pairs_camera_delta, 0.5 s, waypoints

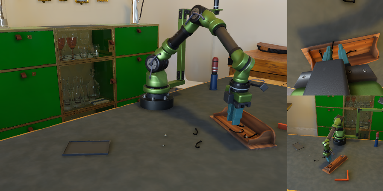R 332 89 1012, -1 90 43, -26 -42 87, 22. Camera 443, 0 -96 -29

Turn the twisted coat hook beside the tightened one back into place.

position x=+45 y=+12 z=+2 rotation rx=-8.8 ry=+14.9 rz=+5.2
